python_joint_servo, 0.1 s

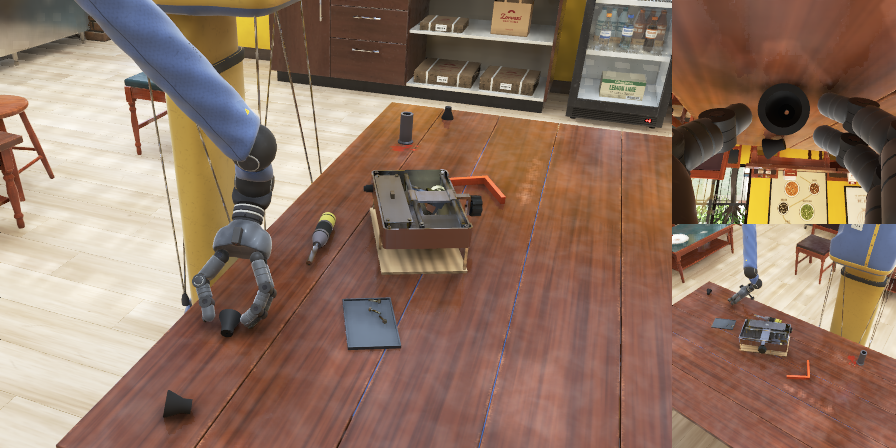R joints 24 80 -83 105 -40 -69 98, 355 -796 32, 12 -72 -68, 99 17 0, 54, tips 0 -39 177, 15 37 178, -15 37 178. Torso joints 921. Base. Camera 869 -1639 757, -30 82 -48, 94 35 1
arm.servo_j([0.417, 1.394, -1.445, 1.837, -0.697, -1.212, 1.711])
arm.gripper.move(0.054)
arm.move_thumb(0.000, -0.039, 0.177)
arm.move_index(0.015, 0.037, 0.178)
arm.move_middle(-0.015, 0.037, 0.178)
torso.move(0.921)
base.move(0.000, 0.000, 0.000)

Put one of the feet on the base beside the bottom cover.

arm.gripper.move(0.045)
arm.move_thumb(0.000, -0.034, 0.177)
arm.move_index(0.015, 0.032, 0.178)
arm.move_middle(-0.015, 0.033, 0.178)
